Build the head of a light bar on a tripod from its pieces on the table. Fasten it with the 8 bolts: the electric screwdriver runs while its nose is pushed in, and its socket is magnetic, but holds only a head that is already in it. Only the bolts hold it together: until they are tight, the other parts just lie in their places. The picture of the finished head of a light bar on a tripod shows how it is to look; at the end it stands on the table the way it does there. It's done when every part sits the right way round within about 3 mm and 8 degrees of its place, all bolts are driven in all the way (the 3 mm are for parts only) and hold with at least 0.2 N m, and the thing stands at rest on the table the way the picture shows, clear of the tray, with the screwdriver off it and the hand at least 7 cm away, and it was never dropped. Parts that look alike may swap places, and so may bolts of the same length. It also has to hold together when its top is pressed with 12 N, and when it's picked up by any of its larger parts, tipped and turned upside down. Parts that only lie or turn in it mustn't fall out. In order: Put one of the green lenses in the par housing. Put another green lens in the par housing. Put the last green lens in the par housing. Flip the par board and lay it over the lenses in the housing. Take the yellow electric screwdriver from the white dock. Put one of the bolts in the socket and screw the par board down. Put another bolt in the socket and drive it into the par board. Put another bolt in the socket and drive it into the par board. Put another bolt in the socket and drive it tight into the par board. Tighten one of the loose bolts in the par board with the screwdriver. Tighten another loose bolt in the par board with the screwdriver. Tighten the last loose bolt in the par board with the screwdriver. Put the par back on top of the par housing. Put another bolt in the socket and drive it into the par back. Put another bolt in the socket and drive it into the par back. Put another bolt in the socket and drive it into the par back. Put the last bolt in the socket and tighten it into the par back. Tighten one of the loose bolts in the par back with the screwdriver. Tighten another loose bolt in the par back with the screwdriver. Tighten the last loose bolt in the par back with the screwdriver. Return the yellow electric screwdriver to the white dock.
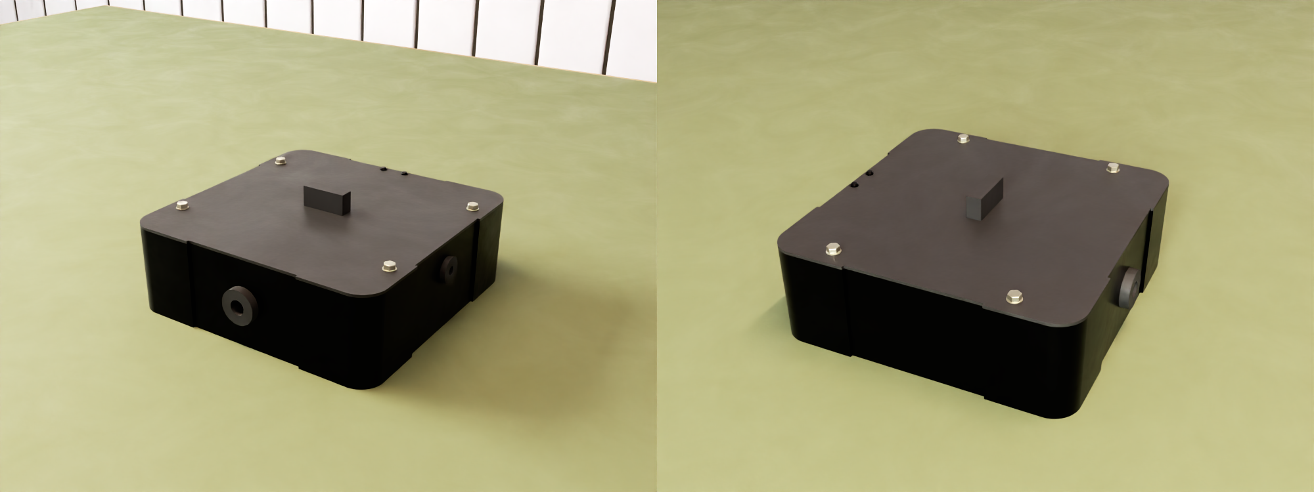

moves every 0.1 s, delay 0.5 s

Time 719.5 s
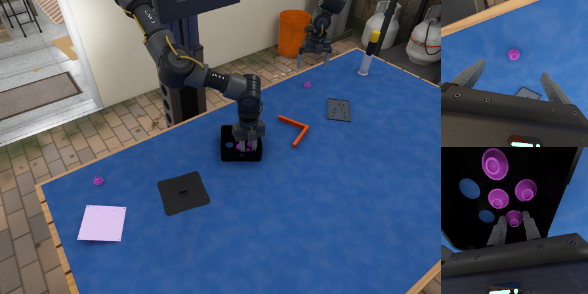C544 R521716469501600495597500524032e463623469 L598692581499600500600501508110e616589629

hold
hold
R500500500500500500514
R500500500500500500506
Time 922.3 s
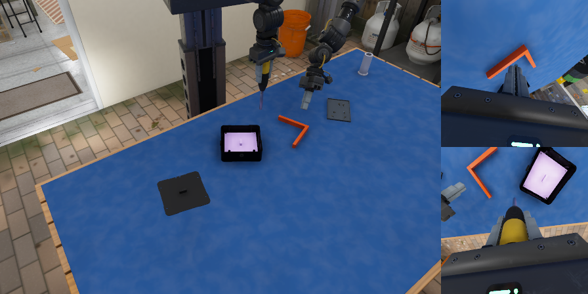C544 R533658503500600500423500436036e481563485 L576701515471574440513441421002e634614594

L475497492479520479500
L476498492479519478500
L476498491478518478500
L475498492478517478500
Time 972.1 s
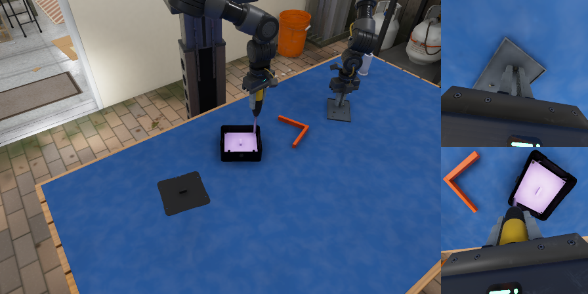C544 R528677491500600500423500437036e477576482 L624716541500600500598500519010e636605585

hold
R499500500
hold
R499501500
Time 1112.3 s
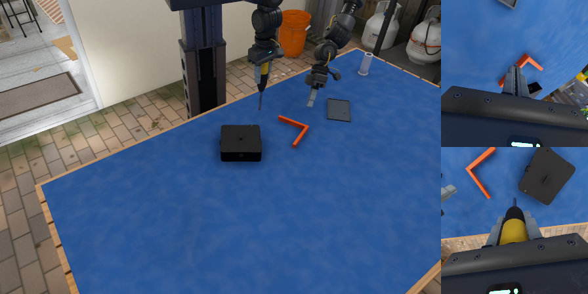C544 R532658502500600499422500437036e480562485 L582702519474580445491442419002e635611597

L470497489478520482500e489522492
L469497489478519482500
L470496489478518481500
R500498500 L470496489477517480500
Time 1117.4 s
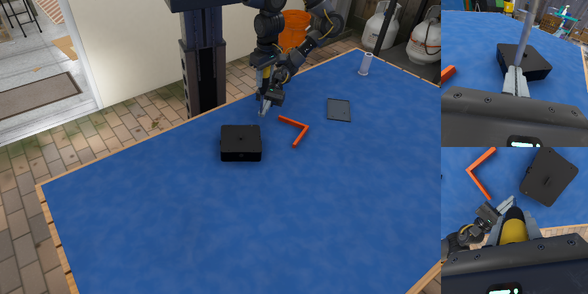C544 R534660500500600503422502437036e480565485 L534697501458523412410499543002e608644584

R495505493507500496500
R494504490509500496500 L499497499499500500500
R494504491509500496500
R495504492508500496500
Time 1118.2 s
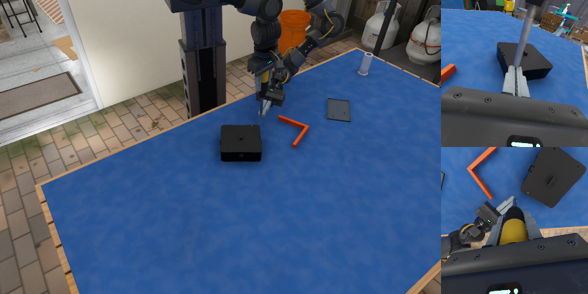C544 R532662496506599515423514438036e472569479 L534697501458524413410500543001e608644584

R500497500
R500498501500500500500
hold
hold
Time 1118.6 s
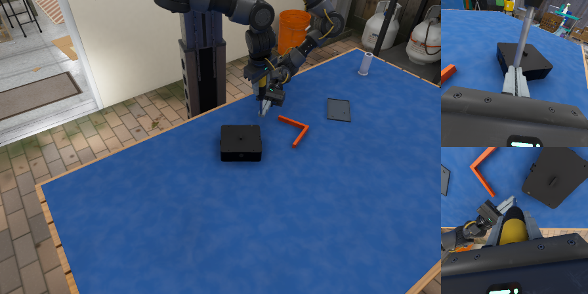C544 R531663494509597521423521439036e467571477 L534697501458524412410500543002e608644584

hold
hold
hold
hold
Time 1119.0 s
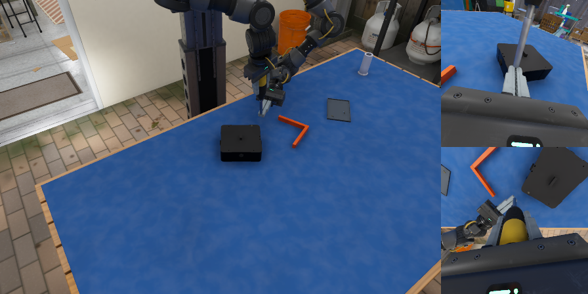C544 R531662494509597521423520439036e468570477 L534697501458523412410500543002e608644584

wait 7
L500500500500500500514
L500500500500500500508
hold
hold
hold
R499497499 L500499502
R499496499 L502498505
R499493498 L504498510
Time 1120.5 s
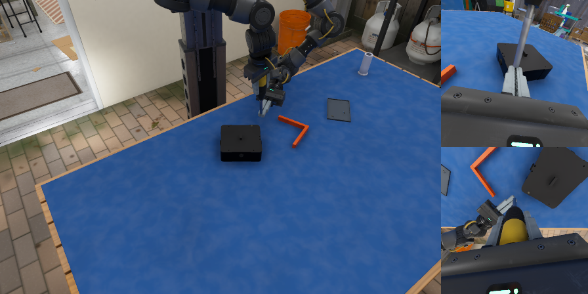C544 R531662495509597521423521439036e467571477 L534697501458523412410500543009e608644584

R499490498 L506497514500500501500
R498490492499500501500 L510497516503499504500
R496492484497500501500 L515498516507498507500
R494496473495500502500 L519501512513495512500
R492500464493500503500e503490502 L523504508518493517500
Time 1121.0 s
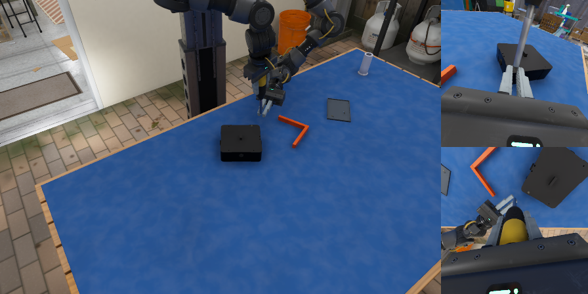C544 R531661494509597521423521439036e467570477 L535696503458523412410500543009e609643585

R492504458492500504500 L525505506522490521500
R492507454490500504500 L527505505524488523500
R492510457491500504500 L527505504524487523500e521480504
R493511462492500503500 L528504503524485522500
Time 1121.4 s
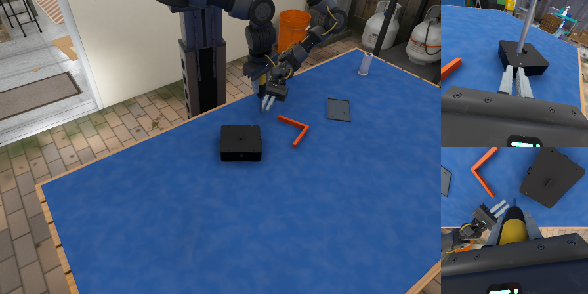C544 R530658489508598518423518439036e467567477 L540695509458526413409490541009e615639591

R496513472495500502500 L527504504524484521500
R498513481497500501500 L527503504523483521500
R499511491 L528503505523481520500
R499507496 L528502505523480520500
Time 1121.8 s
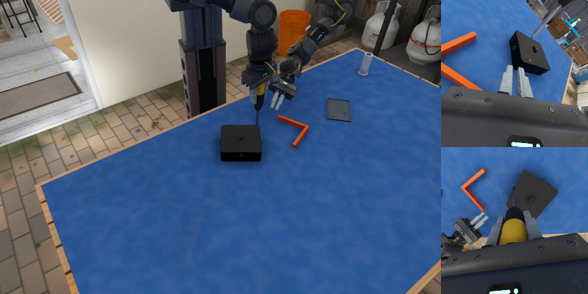C544 R526661472503600507422506437036e470566478 L550698511460541418414453518009e622631594

L528501505522479519500
R499500500 L528502505522478517500e511479498
L528502505522477517500
L528502506521476516500
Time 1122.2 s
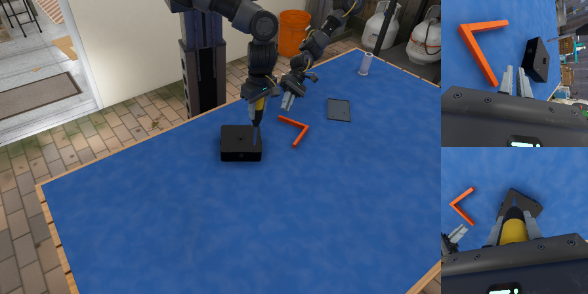C544 R525667461500600501422500437036e473570480 L563700513465558427436428474009e629623595

L528503506521474515500
L528502506521473514500
L527502506519473513500
L528501506519472512500
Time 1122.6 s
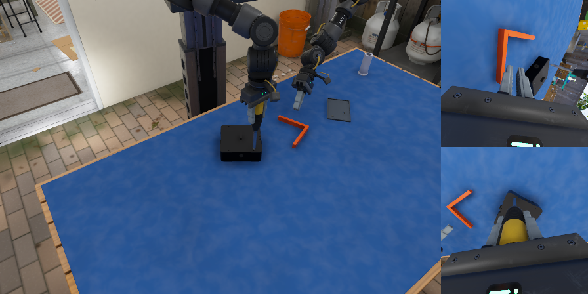C544 R524668461500600501422500437036e473570480 L575700515469571437469430436009e633614595

L529502505519471510500
L528502504518471509500e503490488
L528502504518470508500
L527501504517469507500
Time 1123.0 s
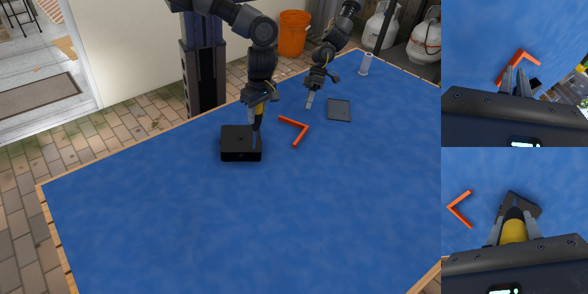C544 R524668461500600501422500437036e473571480 L585701517475581447505447416009e636609595

L527502504516468506500
L528504505516468505500
L529506505515468503500
R500499500 L529508505515467501500
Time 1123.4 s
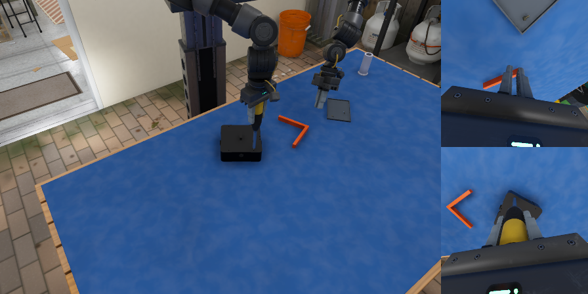C544 R524668461500600501422500437036e473571480 L597702519481590461547473416009e637605591

L528509506514467500500
L527510506513467499500
L525510506511470498500
L522509505510474498500
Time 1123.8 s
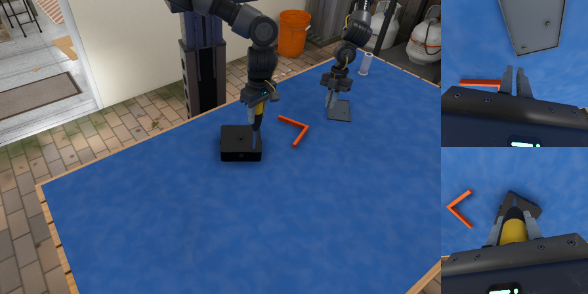C544 R524668461500600501422500437036e473571480 L610704521489597477585497448009e636605587

L515506504507481498500
L510503503504488498500e497500490
L505502502502494498500
L502500501
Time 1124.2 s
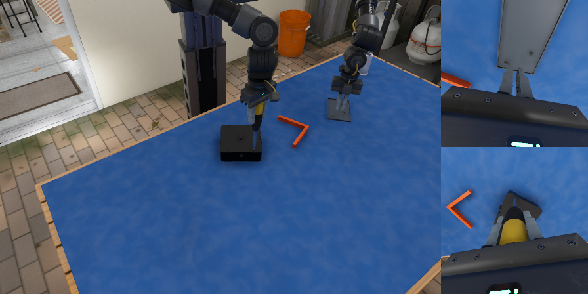C544 R524668460500600501422500437036e473571480 L622708523497600493600503492009e633607580

hold
hold
hold
hold
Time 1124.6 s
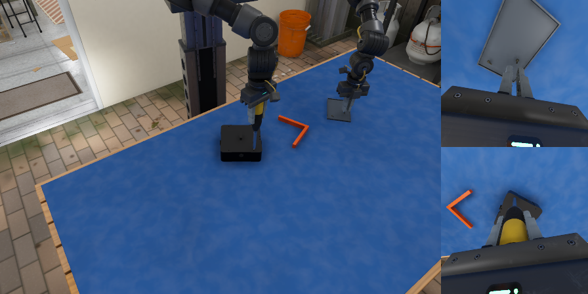C544 R525668460500600501422500437036e473571480 L627710525500600499599501512009e632608576

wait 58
L500501500500500500503
R499500500 L499506500500499500503
R499502500 L499510500500499501503
R500503500 L499512500500500501496
R501504500 L500511500500500500500
R501504500 L500507500
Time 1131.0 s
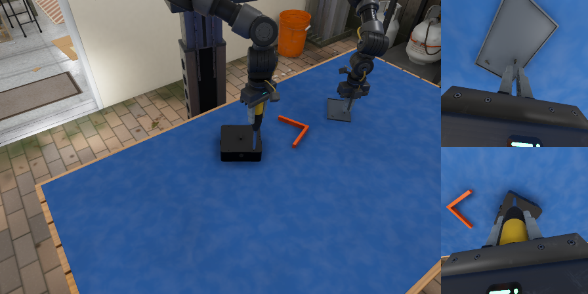C544 R525668460500600501422500437036e473571480 L627710525500600500599500512009e632608576

R501503500 L500503500
R501501501
R500501502499500499500
hold
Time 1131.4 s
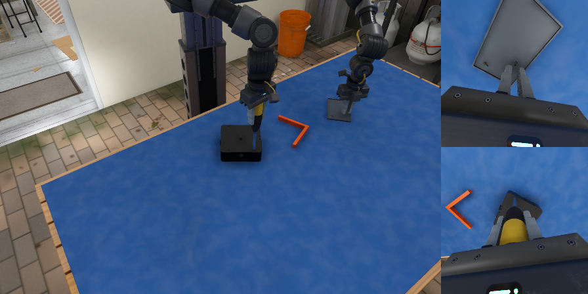C544 R525670460500600501422500437036e473572480 L626715525499600500599501513007e630611575

R499501501
R498501500
R498501499
R499501498
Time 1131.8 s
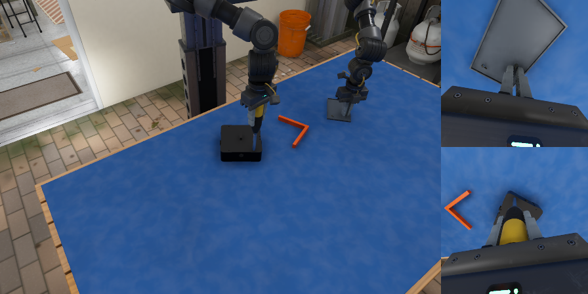C544 R525671461499600500422499437036e473572480 L626716525500600500599500513007e630611574

R500501498
R501501499
hold
R500501500
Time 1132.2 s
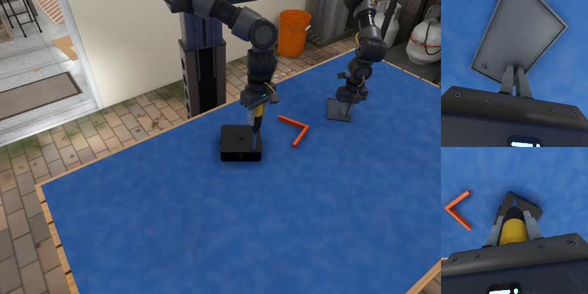C544 R524671461500600500422500437036e472572479 L626716525500600500599500513007e630611574

hold
R499500500
hold
hold
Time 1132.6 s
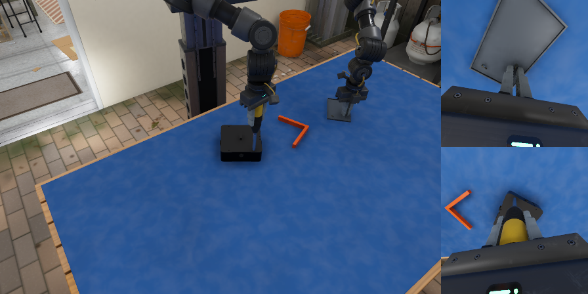C544 R524671460500600501422500437036e473573480 L626716525500600500599500513007e630611574

R500501500
hold
hold
hold
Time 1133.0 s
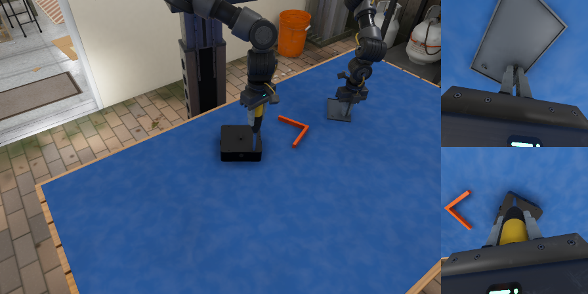C544 R524671461500600500422500437036e472572480 L626716525500600500599500513007e630611574

hold
hold
hold
hold
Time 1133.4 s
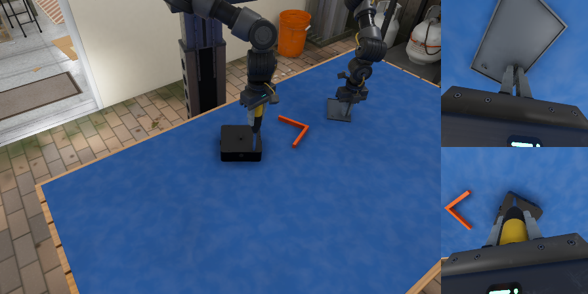C544 R524671461500600500422500437036e473572480 L626716525500600500599500513007e630611574

R500504500 L500501500
R499506500 L500502500
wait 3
L499501500500500500493
hold
R500503500
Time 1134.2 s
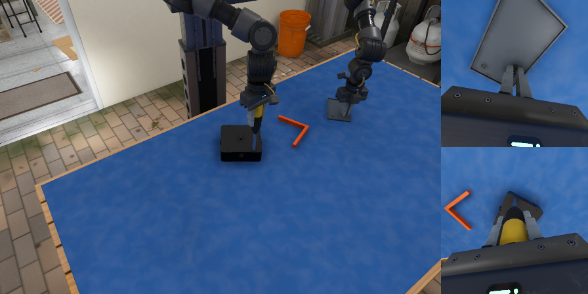C544 R524671461500600500422500437036e473573480 L627716525500600500599500513007e630612574

hold
hold
hold
hold
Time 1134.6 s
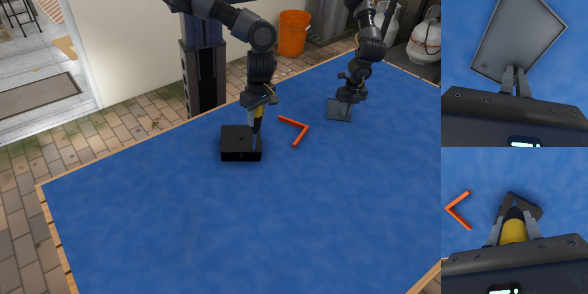C544 R524671461500600500422500437036e473573480 L626716525500600500599500513002e630612575

hold
hold
hold
hold
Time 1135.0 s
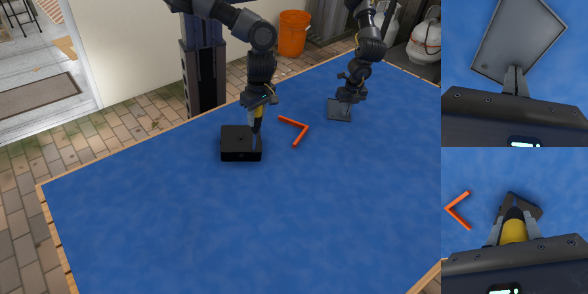C544 R524671461500600500422500437036e473573480 L626716525500600500599500513002e630612575

hold
hold
R499501500
R499499501
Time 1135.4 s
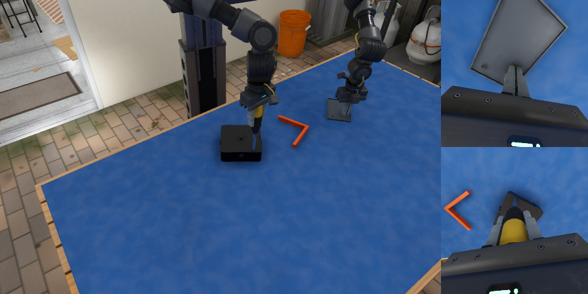C544 R524671461500600500422500437036e473573480 L626716525500600500599500513002e630612575

hold
hold
hold
hold
